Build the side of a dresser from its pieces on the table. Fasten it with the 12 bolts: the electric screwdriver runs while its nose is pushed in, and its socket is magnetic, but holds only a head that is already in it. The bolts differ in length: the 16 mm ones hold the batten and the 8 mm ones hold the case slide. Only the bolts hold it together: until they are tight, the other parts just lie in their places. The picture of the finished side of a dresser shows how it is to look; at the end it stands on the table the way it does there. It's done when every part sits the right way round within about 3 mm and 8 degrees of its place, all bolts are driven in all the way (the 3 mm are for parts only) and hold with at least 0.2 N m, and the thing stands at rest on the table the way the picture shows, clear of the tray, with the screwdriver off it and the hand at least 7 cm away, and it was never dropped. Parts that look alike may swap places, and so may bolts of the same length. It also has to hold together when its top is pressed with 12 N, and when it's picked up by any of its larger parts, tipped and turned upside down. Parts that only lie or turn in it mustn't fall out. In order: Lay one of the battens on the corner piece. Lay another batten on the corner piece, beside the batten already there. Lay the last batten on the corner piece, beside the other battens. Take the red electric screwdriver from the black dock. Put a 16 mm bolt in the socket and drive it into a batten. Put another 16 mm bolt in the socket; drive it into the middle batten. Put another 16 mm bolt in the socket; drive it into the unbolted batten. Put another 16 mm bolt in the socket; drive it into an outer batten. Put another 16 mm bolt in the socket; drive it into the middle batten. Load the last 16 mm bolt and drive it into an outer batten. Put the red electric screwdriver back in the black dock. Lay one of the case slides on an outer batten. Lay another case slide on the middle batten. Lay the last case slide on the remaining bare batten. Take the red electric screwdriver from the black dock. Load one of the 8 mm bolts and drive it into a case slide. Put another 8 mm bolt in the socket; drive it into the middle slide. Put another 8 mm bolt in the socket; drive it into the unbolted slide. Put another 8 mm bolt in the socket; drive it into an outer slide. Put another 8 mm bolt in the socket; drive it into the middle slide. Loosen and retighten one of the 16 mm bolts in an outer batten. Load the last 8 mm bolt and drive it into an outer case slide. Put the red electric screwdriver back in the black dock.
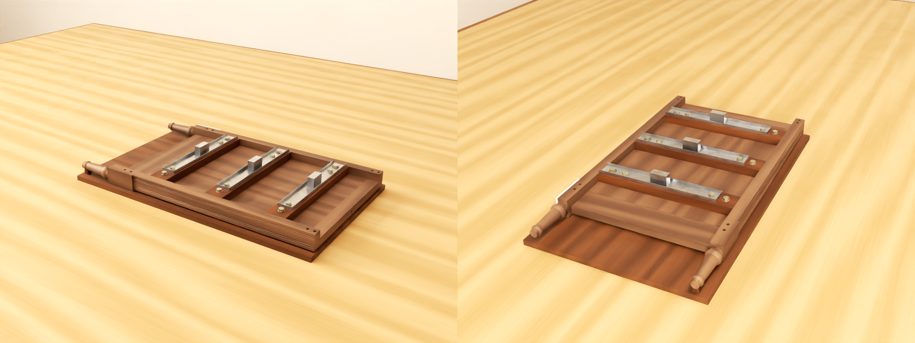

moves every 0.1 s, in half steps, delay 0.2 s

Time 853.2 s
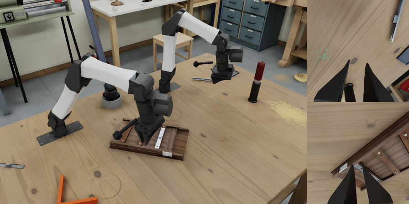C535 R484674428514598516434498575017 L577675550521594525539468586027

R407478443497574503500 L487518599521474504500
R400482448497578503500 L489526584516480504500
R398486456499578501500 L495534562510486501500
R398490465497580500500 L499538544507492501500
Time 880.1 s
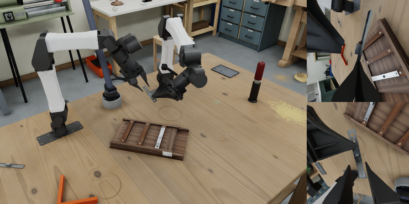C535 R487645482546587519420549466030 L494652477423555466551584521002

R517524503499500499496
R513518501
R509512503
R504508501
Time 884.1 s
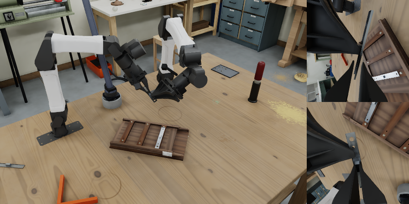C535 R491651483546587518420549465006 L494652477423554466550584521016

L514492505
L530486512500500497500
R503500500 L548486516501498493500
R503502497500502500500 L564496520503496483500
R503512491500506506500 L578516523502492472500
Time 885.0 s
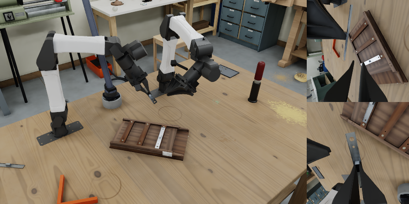C535 R491653482543589517417546468006 L511653482435567464562574525016

R476586430498550548500 L612544539513482446500
R471584430496548547500 L611536546515482447500
R471578438495544540500 L610528553516480449500
R475568448495536531500 L607522556518480450500
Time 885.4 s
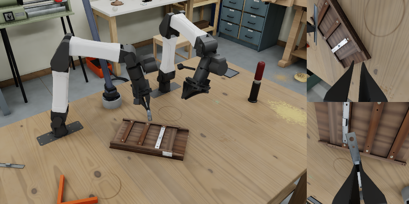C535 R489668471522597507403522493006 L531662488467587464580546538016

R482554463497526520500 L596514557518482456500
R490542476499518510500 L581508551516484463500
R496530485499510504500 L559504540512488473500
R497520492499506501500 L539502526507492484500
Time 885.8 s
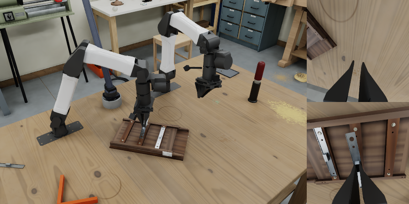C535 R484681460502600501401502517006 L551667498501596472584514553016

L520500514503496491500
hold
L501500501
hold
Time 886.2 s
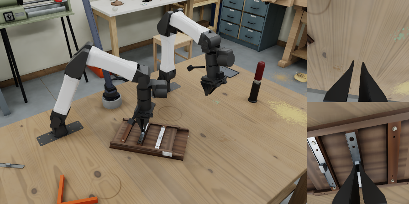C535 R483685459500600501402500522006 L559668504515597478581501558016

hold
hold
hold
hold
hold
hold
hold
hold
hold
hold
hold
hold
R501500499
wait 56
R500502497
R500504494501504501500
R498506493501506501500
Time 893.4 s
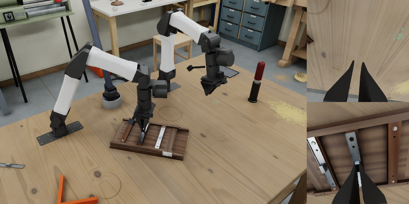C535 R484685459501600501402500522006 L559668504515597478581501558016

hold
R500504497
R500506500
R500506500
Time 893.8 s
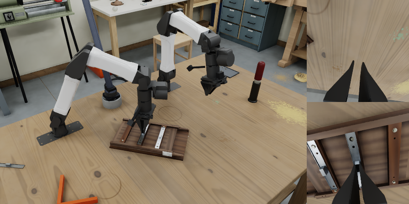C535 R483686458500600502403500524006 L559668504515597478581501558016

R500504500
R500504500
R497506497
hold
R503504506
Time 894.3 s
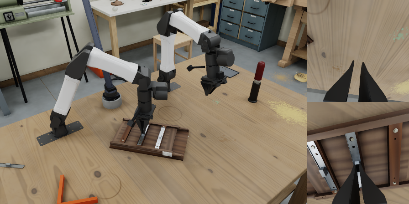C535 R483686457500600501403500524006 L559668504515597478581501558016

R506504511503500500500
R499504507
R494504503
R499504499
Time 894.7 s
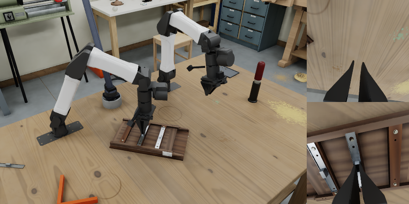C535 R483687457500600500403500525006 L559668504515597478581501558016

R503504500
R502504507
R500502511
R500502506
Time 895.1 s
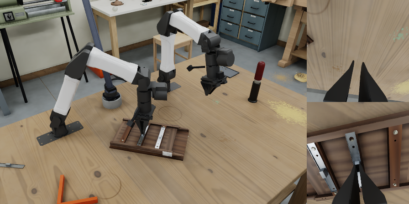C535 R483687457500600500403500524006 L559668504515597478581501558016

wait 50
R500500506
R502496507506500500500
R502492510507498498500
R500484514507494498500
R500484511504494499500
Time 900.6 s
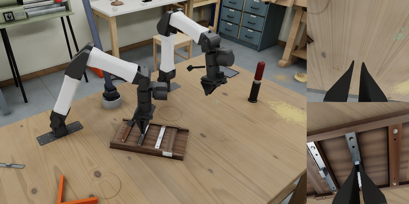C535 R483686458500600502403500524006 L559668504515596478581501558016

R502488510501494499500
hold
R501500501
R503502497500502500500
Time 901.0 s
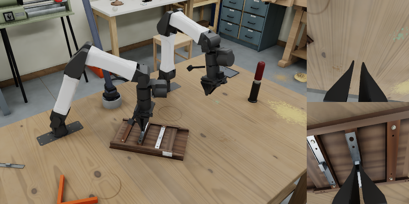C535 R483684459501600504402500521006 L559668504515596478581501558016

R503502497
R500502497
hold
R500502500
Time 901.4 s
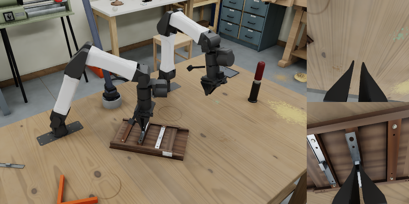C535 R484684459501600504402500521006 L559668504515596478581501558016

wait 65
R500500497500502500500
R500504494500504500500
R498508493501506501500
R500510494
R500508497499504501500
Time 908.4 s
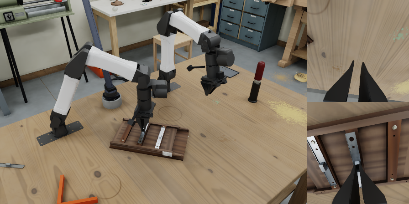C535 R484685459501600504403500522006 L559668504515596478581501558016

R500506500
R499506499
R500506500500500500500
R500506500
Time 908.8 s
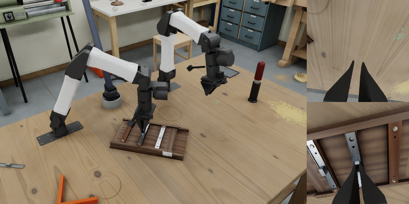C535 R483686458500600504403499525006 L559668504515596478581501558016

R499504496
R497504494
R501504501
R506504506
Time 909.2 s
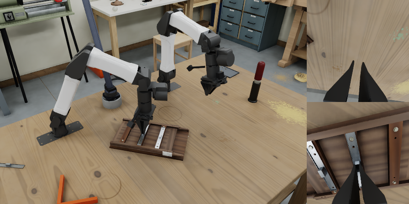C535 R483687458500600504403499524006 L559668504515596478581501558016

R500504506
R494504503
R497506500
R501506496
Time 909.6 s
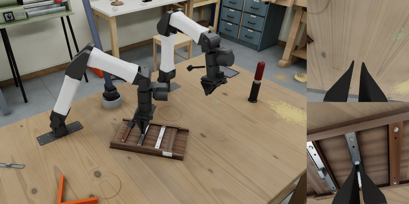C535 R483687458500600503403500525006 L559668504515596478581501558016

R501504501
R500504508
R500504506
R499504499
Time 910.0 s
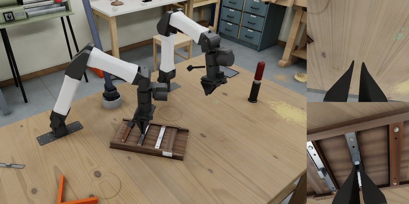C535 R483687458500600503403500524006 L559668504515596478581501558016

hold
hold
hold
hold
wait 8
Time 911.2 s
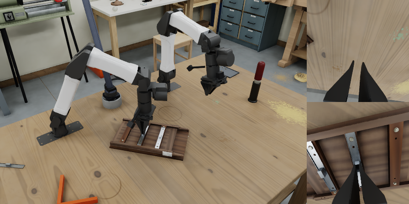C535 R483687458500600503403500524006 L559668504515596478581501558016

hold
hold
hold
hold
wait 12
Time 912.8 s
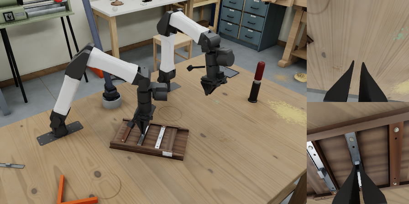C535 R483687458500600503403500524006 L559668504515596478581501558016

hold
hold
hold
hold
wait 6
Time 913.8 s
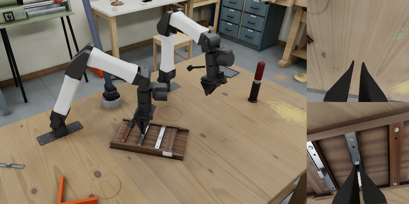C535 R483687458500600503403500524006 L559668504515596478581501558016

hold
hold
hold
hold
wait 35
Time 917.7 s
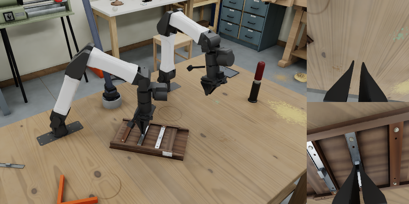C535 R483687458500600503403500524006 L559668504515596478581501558016

hold
hold
hold
hold
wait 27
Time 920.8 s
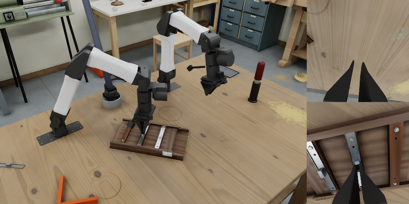C535 R483687458500600503403500524006 L559668504515596478581501558016

hold
hold
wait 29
R500502503503500500511 L504500499499500499500
L515508496496496496500
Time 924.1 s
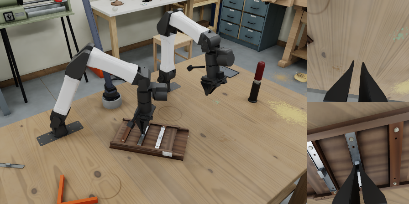C535 R483687458500600503403500524006 L559668504515596478581501558016

L530516492490492490507
R500496500 L554526488481488482500
R499488499500500500500 L575530486474482475509
R500470497 L596530493470476468500
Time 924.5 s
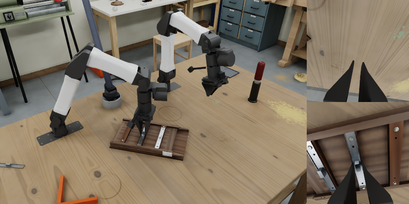C535 R483687458500600504403500525017 L561669503518595476580500560021

R497454489500502500500 L608526501467474462508
R488444472500504500500 L613520518463470455500
R475444451500510500500 L612508534463468452508
R458456429499516499500 L601496545464468451500
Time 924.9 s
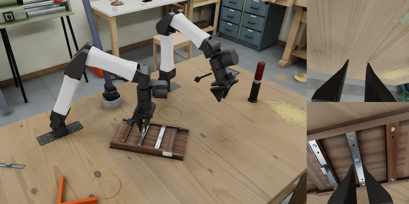C535 R483683457500600504403499525017 L578675502540584463571498571038

R442470413499520499500 L590484554465468450507
R431480408499520501500 L575474564468470450500
R424486409499522501500 L558464573471470450508
R417486411500524500500 L541456581474472449500
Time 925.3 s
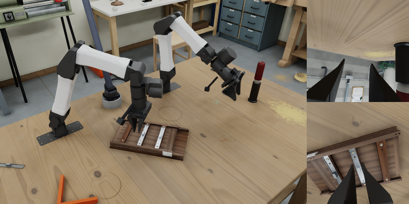C535 R476674445501600503406500534017 L598675510571556458553496585053

R408484417500524500500 L530452584475472451505
R404484424500524500500 L525452577480476458500
R401486435500524500500 L524458562484480465500
R403488445500524500500 L530470538490488476500
